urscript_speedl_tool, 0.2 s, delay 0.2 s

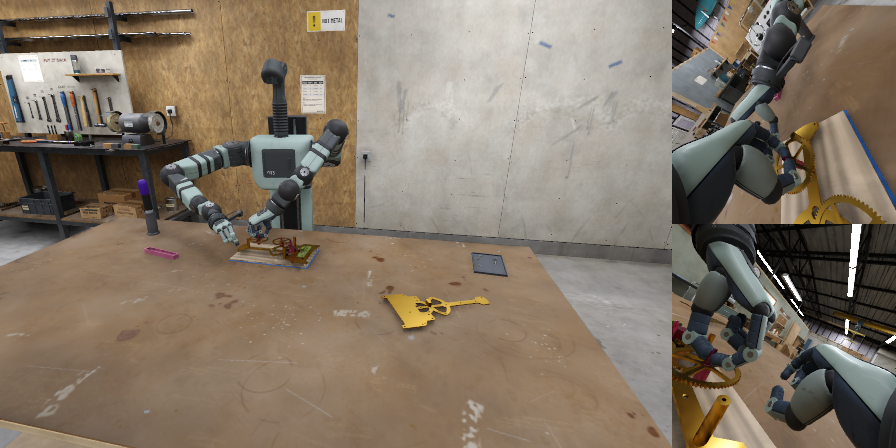R -322 469 1092, 54 73 -42, 18 -59 -79, 5, tips 15 27 90, 15 53 92, 6 37 62, -9 34 55. L -267 469 1149, -9 100 0, 97 8 23, 0, tips 15 -31 90, 16 -45 92, 6 -38 54, -9 -35 48. Base. Camera 526, 0 34 94, 100 0 0

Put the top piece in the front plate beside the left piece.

speedl(in_tool([0.000, 0.000, 0.000, 0.00, 0.00, 0.00]), a=5) # right
rq_move(239) # right
set_thumb([0.000, 0.000, 0.000]) # right
set_index([0.000, 0.000, 0.000]) # right
set_middle([0.000, 0.000, 0.000]) # right
set_ring([0.000, 0.000, 0.000]) # right
speedl(in_tool([-0.001, 0.001, 0.009, 0.00, 0.00, 0.00]), a=5) # left
rq_move(255) # left
set_thumb([0.000, 0.000, 0.000]) # left
set_index([0.000, 0.000, 0.000]) # left
set_middle([0.000, 0.000, 0.000]) # left
set_ring([0.000, 0.000, 0.000]) # left
set_base([0.000, 0.000, 0.00])
